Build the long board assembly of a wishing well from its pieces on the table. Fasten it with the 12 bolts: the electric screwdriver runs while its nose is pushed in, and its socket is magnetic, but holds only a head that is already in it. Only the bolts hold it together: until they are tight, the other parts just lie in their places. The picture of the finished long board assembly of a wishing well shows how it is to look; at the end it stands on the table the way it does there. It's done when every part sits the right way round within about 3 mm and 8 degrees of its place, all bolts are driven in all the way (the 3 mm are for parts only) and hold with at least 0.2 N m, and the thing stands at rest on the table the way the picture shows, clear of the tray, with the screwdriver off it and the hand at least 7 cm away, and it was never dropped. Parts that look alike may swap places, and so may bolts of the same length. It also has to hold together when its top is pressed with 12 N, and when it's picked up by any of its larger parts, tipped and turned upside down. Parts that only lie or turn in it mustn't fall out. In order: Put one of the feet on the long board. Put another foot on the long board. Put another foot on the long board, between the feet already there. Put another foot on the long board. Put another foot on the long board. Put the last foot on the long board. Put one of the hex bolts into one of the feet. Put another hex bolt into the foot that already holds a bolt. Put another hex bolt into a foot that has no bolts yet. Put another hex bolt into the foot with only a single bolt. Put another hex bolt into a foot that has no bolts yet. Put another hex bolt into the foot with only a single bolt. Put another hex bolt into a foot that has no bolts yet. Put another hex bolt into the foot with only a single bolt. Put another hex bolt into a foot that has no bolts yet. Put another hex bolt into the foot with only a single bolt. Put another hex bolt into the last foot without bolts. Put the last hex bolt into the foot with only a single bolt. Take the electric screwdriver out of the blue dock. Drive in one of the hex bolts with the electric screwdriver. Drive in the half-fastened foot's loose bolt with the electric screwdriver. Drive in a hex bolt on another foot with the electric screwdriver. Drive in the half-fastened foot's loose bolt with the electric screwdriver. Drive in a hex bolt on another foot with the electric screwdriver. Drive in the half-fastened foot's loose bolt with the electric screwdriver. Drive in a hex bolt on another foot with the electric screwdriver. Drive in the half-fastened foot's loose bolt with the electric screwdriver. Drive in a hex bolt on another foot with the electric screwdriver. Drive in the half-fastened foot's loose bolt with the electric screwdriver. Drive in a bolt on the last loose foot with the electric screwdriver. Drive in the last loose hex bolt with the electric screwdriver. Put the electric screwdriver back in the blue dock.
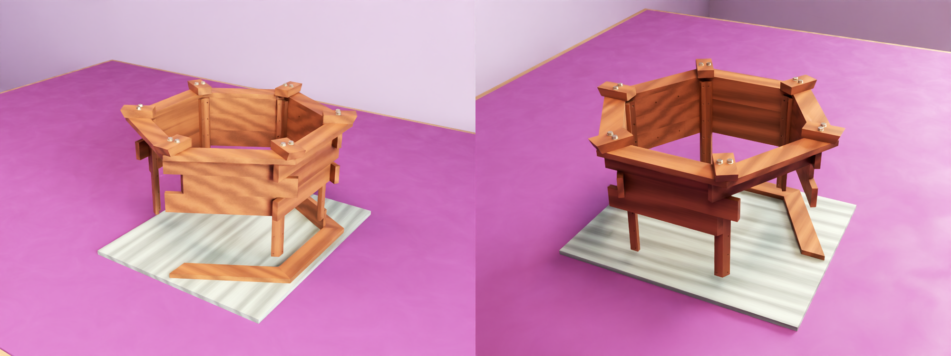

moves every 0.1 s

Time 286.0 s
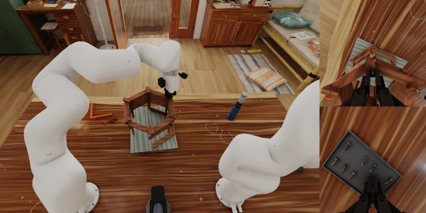C550 R664695324517598510551500414002e592561300 L509650395501600500554499416011e440572314

hold
hold
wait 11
R499501500
hold
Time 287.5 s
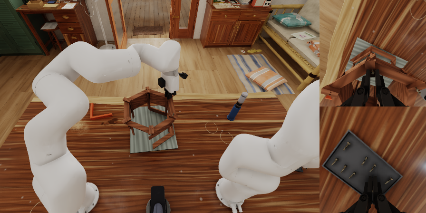C550 R664695324517598510551500414001e592561300 L509650395501600500554499416011e440572314

R499497500
R499493500
R499486501
R499482501
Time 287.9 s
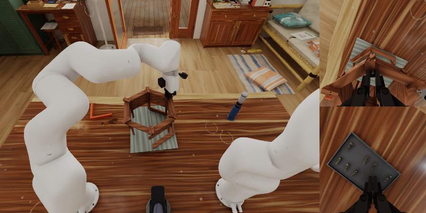C550 R664692325517598510551500414001e591560295 L509650395501600500554499416011e440572314

R499479500
R499475500
R500463500
R501451500
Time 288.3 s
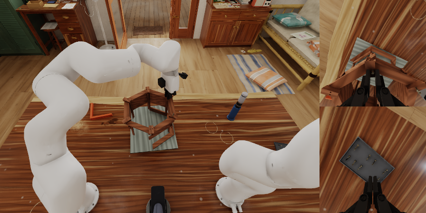C550 R663679325518598510551500414001e584560278 L509650395501600500554499416011e440572314

R503443499
R501442500
R501440501
R500440502
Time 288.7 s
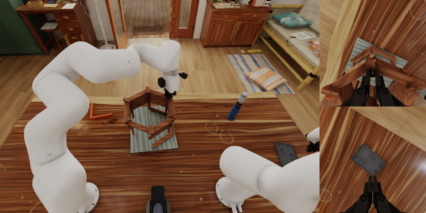C550 R664656324518598510551500414001e571564262 L509650395501600500554499416011e440572314

R500441502
R499441502
R498443502
R498442501
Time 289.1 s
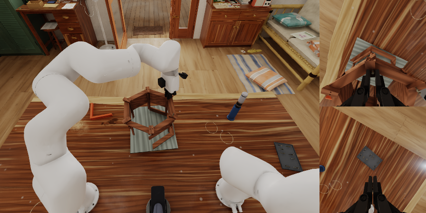C550 R664633325518598510551500414001e566568256 L509650395501600500554499416011e440572314

R499442501
R500443500
R499448501
R499455502
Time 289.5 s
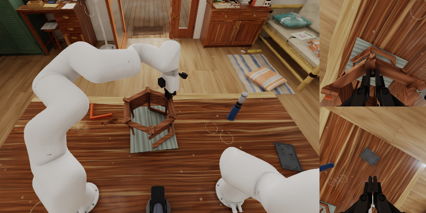C550 R664611324517598510551500414001e566568257 L509650395501600500554499416011e440572314

R499466503
R500480502
R500491501
R500497501
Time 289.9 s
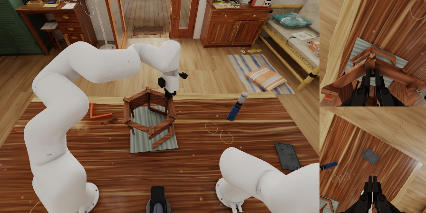C550 R664603324517598510551500414001e568566259 L509650395501600500554499416011e440572314

hold
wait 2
R497501504499500501500
R487503515497502505500
R471507533494503511500
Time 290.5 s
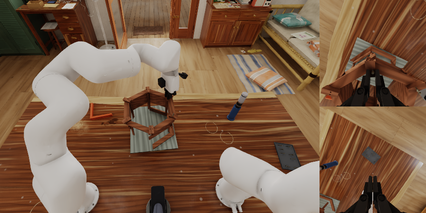C550 R662603327514599509550500414001e569566260 L509650395501600500554499416011e440572314

R453511549490505518500
R436515560487506525500e523483550
R422515565484506532500
R413512563482505538500
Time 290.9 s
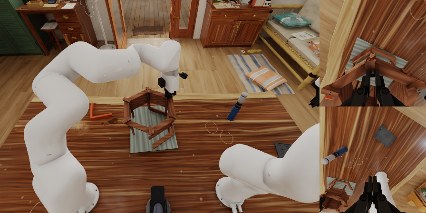C550 R638608349483598492543500410001e577560277 L509650395501600500554499416011e440572314

R408507558481504542500
R407501552481501543500
R411494543483498542500
R417488535484495538500
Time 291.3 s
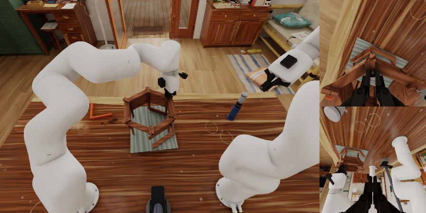C550 R601609370435570469542499409001e587561303 L509650395501600500554499416011e440572314

R425483527484493533500e515513540
R441480519487491526500
R458481512490492519500
R477487507495495511500
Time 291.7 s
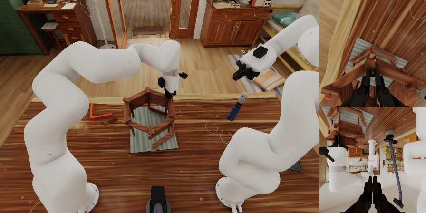C550 R576602378421535450553499415001e592565317 L509650395501600500554499416011e440572314

R492495502498499505500
R499499501
hold
hold
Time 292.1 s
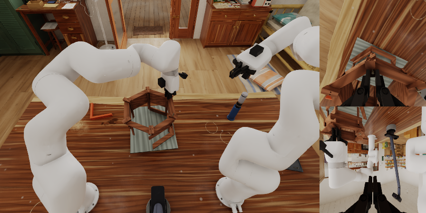C550 R574601379420531449554500416001e592566318 L509650395501600500554499416011e440572314

hold
R498505498
R494511496
R488524493
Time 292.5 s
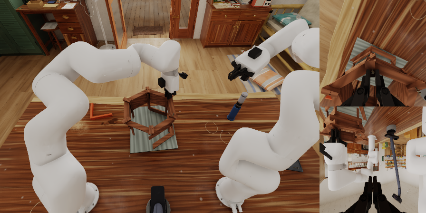C550 R572604378420531449554500416001e591566317 L509650395501600500554499416011e440572314

R482534490
R479545487
R479548486
R478550485
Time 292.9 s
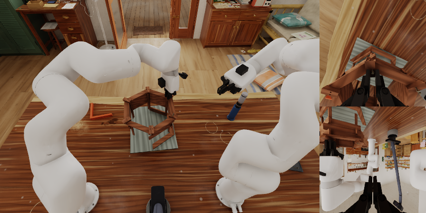C550 R564623372420530449554500416001e588564314 L509650395501600500554499416011e440572314

R474549484
R471545481
R467541478
R468527478
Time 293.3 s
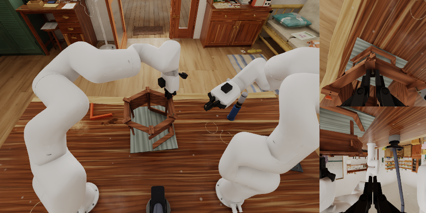C550 R552641364420530448554500416001e585563312 L509650395501600500554499416011e440572314

R473512483
R481503489
R488501493
hold
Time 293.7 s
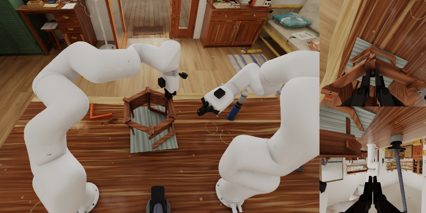C550 R545642360420531449554500416001e583561308 L509650395501600500554499416011e440572314

R498499499
hold
R500500500
hold
L500498500
L500494500
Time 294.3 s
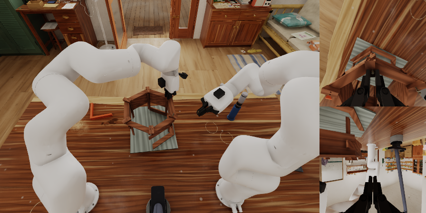C550 R544642360420531449554500416001e583561307 L509650395501600500554499416011e440572314

L501485497
L504473491
L509465481
L514465468
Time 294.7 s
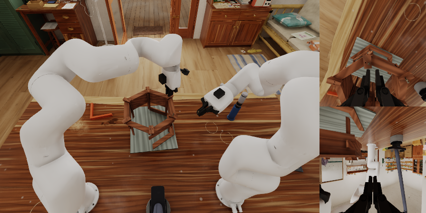C550 R545642360420531449554500416001e583561307 L510640391501600500554499416011e439570312

L517469459
L519474455
L521477453
L524480452
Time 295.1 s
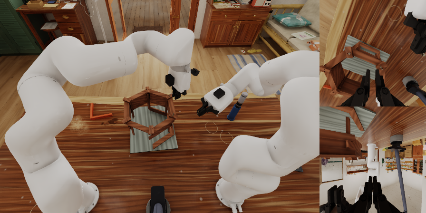C550 R545642360420531449554500416001e583561308 L518629374501600500554500416011e437566304

L527484452
L529490455
L530498463
L529508480
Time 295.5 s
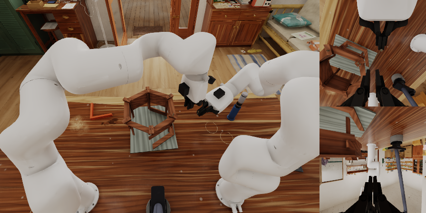C550 R545642360420531449554500416001e583561308 L530624355501600500553499415011e438565300

L522515497
L514512502
L508504502
hold
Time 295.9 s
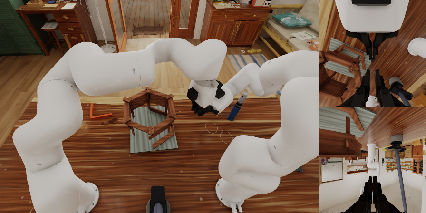C550 R545642360420531449554500416001e583561307 L537628354501600500554500416011e443568303

L500502501
hold
hold
hold
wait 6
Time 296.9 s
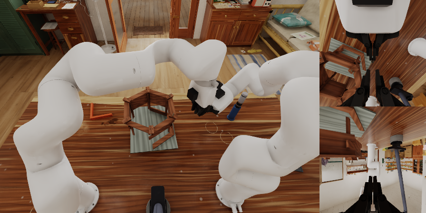C550 R545642360420531449554500416001e583561307 L537629355501600500554499416011e443568303

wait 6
L500501501
L501502502
L503506503
L505510504
L504512503
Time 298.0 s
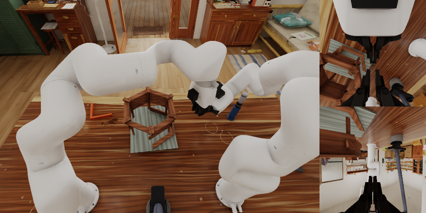C550 R545642360420531449554500416001e583561307 L538631356500600500554499416011e445569304

L503510501
L501507500500500500500
L500506500
hold
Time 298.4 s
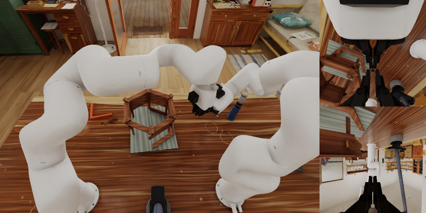C550 R545642360420531449554500416001e583561307 L538634356500600499554499416011e445570304

L500501501
L500500501500500500489
L500500500
hold
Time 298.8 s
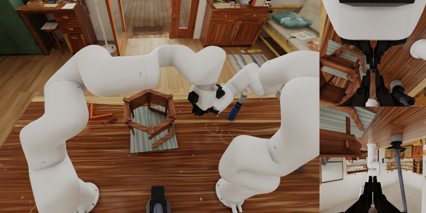C550 R544642360420531449553500416001e583561307 L538635356500600499554499416008e445570305

hold
hold
hold
hold
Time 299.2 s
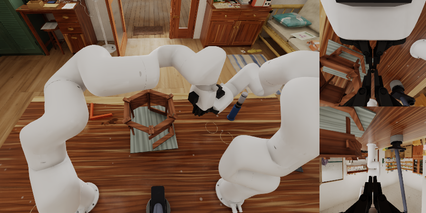C550 R544642360420531449554500416001e583561307 L538635356500600499554499416006e445570304

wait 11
R500500500500499500514
R500500500500499500503
hold
R503500501 L497498498
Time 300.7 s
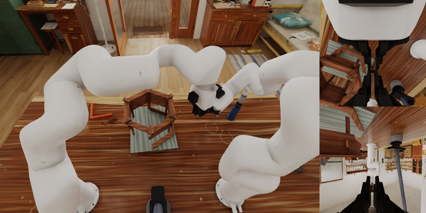C550 R544642360420531448554500416010e583561308 L538635356500600500554499416006e445570304

R507499504 L494496496500501500500
R515497509501499500500 L487492496500505500500
R522495513503497500500 L480491498500511500500
R528489511507493501500 L475491507500515500500
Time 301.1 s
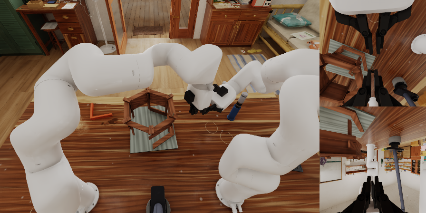C550 R550641363421532448555501417008e584562311 L533632355500600500547500412006e441567302

R530483506511488501500 L475493517499518500500
R534481501514486502500 L476497526499519501500
R538485497514485502500 L479499529500520500500
R540488495514485502500 L482500531500520500500
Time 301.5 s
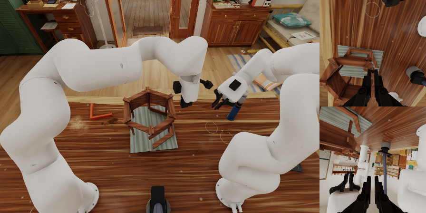C550 R564634364430540441569517429008e586563311 L524630364500600499522499402006e437566302

R537491494514485501500 L482501533500519500500
R539494492514485501500 L484502533500519500500
R539496491513485502500 L485504532500520500500
R540499490513485502500 L485507531500520501500
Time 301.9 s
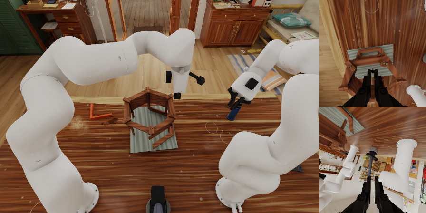C550 R580632361441550437581531449008e587562310 L517631377500600499494499400006e437567307

R540501488514485501500 L485507532501519500500
R539503488514485501500 L485508531500519500500
R539505488514485501500 L486509532500520500500
R539508488514485501500 L486513531500520500500
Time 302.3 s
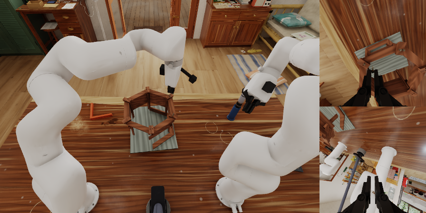C550 R596633356452561437587541473008e587561307 L511634390499600499467499406006e437570313

R538508488514484501500 L489516528501520499500
R538511487514484501500 L492520521501517500500
R536511487514485501500 L495522513500513500500
R536512488515485501500 L499518506500508500500
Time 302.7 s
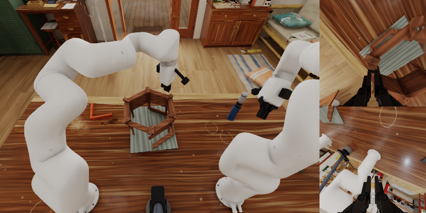C550 R611636351463572442589546501008e586560302 L507642399500600499445499417006e438573318

R536514488515485501500 L499513503
R537516487514486501500 L501505500
R536518488514485501500
R536519487515485501500
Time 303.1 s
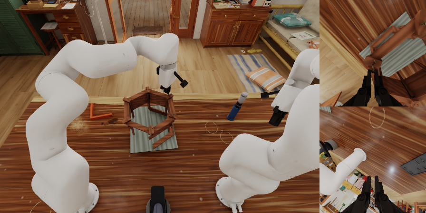C550 R626643346472582450585546528008e584559296 L507645400500600500443499418006e438573319

R533520489515485501500 L500500500500501500500
R533522489515486501500
R532524490515486501500
R531525490515486501500
